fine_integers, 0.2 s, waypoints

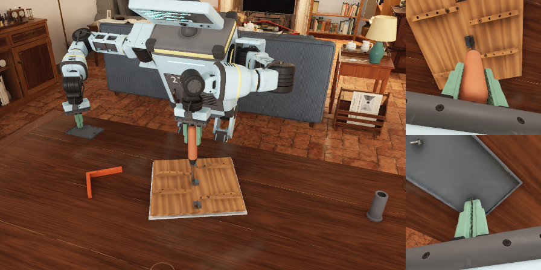R 329 -485 17, -4 -4 -100, 77 -64 0, 2. L 548 178 190, 0 0 -100, 0 -100 0, 32. Base. Camera 1484 552 784, -82 -29 -50, -34 94 1
32855,-48497,1690,28219,13334,-776,157,54797,17765,19046,31382,22,58,3171,0,0,0

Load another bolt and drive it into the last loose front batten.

33100,-48045,2715,28222,13413,-701,0,54802,17769,19679,31369,17,35,45,2,14,0
